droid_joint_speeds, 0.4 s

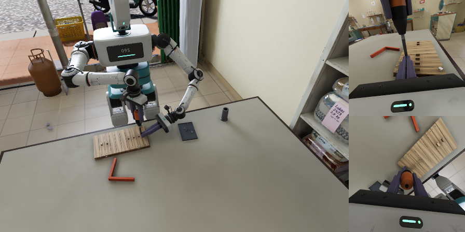R joints 91 11 -86 81 -90 94 -58, 476 -3 951, 0 0 -100, -78 -63 0, 38. L joints 31 40 -61 87 -44 34 -97, 473 8 818, 23 -94 -24, -97 -24 0, 2. Torso joints 357. Base. Camera 1398 -36 1761, -73 18 -66, 26 97 -2

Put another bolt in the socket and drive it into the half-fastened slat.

[0.01, 0.00, 0.00, 0.00, 0.00, 0.01, -0.61, 0.78, 0.00, 0.00, 0.00, 0.00, 0.00, 0.00, 0.00, 1.00, 0.000, 0.000, 0.000, 0.000]
